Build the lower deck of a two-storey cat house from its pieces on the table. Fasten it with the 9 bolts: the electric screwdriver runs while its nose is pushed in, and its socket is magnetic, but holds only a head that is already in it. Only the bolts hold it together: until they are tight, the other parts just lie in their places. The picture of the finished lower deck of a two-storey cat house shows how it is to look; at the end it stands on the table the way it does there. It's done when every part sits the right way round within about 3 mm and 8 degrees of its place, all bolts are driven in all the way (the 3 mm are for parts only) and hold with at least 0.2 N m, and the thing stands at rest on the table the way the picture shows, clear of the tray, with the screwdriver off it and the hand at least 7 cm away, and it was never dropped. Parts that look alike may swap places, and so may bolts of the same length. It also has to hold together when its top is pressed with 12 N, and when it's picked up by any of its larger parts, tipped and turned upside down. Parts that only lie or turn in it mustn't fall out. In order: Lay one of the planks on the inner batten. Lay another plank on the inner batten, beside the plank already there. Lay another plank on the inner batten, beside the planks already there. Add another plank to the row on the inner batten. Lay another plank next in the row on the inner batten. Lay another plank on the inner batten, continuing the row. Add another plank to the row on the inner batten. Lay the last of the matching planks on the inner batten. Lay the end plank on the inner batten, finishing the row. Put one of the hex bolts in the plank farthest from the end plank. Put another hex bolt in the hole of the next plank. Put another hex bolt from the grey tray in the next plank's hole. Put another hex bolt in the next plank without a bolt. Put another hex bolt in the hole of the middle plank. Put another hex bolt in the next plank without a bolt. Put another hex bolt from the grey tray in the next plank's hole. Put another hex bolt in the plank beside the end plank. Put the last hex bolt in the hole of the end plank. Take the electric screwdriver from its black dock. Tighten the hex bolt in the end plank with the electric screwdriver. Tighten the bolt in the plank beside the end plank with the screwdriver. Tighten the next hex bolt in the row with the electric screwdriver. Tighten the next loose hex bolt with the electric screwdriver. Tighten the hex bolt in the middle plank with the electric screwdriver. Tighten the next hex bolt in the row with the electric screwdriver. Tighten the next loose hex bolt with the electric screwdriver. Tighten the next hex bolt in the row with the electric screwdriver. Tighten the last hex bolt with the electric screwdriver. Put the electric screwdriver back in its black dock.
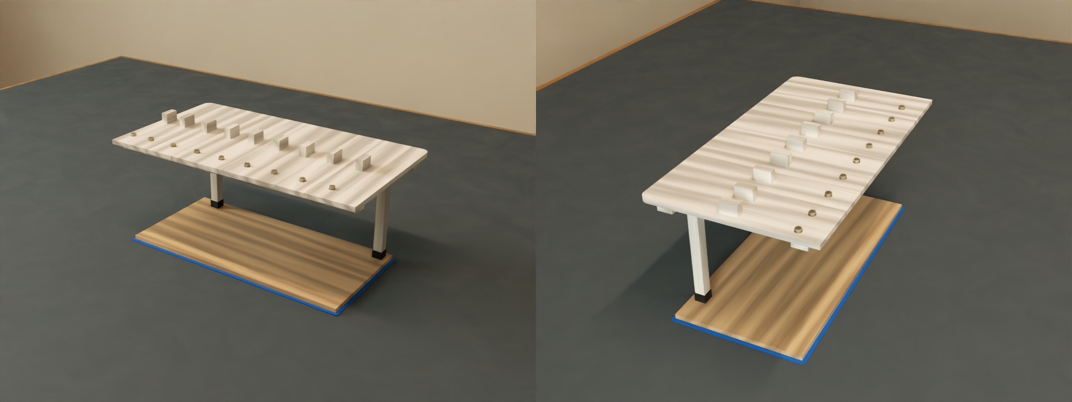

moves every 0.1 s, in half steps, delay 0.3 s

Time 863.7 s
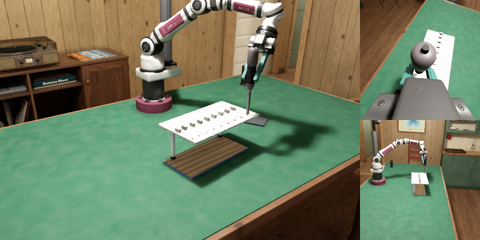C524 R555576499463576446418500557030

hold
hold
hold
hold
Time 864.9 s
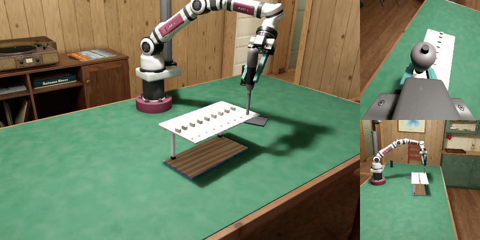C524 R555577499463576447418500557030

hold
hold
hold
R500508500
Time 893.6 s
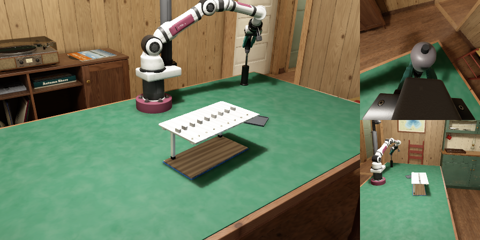C524 R590592693494576565600500509030

R500550498
R500538498
R500524500
R500510500
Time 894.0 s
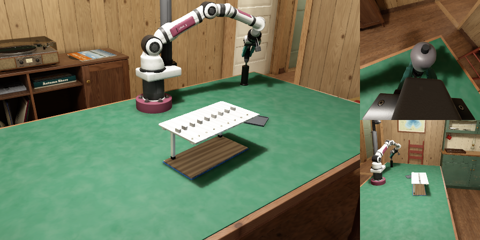C524 R590605693494576565600500509030

R502502500500500500500
hold
hold
hold
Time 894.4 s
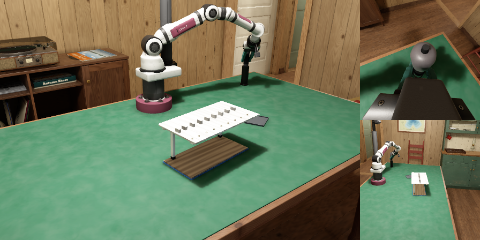C524 R590609693494576564600500509030

hold
R502500500500500498526
hold
hold
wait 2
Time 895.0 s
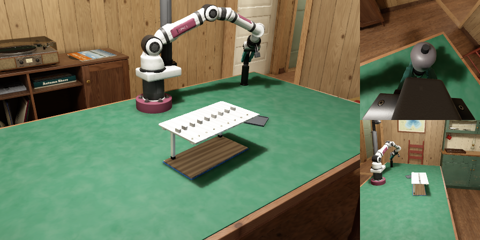C524 R590609693494576564600500509035

hold
R501494494
R502482484
R503466472
R502452460
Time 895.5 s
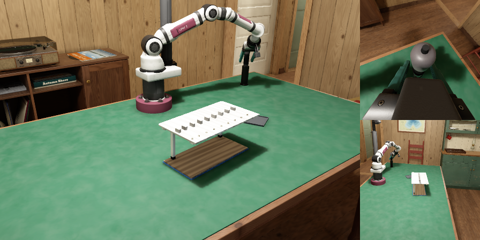C524 R590609692494576564600500509056

R503446455
R503450457
R502460466
R501470476
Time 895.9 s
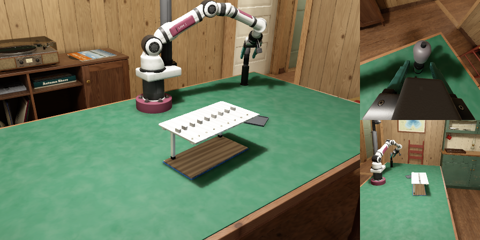C524 R591601686495576565600499509056

R502482486
R501492494
hold
hold
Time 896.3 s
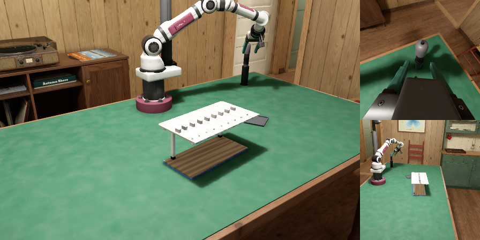C524 R591593680495576565600500509056

hold
hold
hold
hold
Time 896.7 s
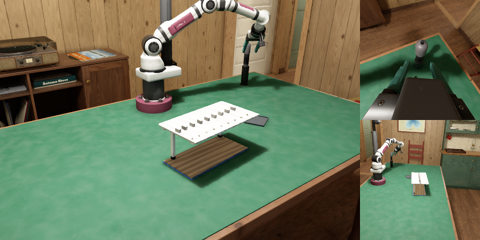C524 R591593679494576564600500509056

hold
hold
hold
hold
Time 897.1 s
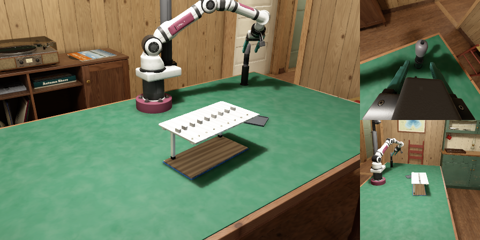C524 R591593679494576564600500509056

done
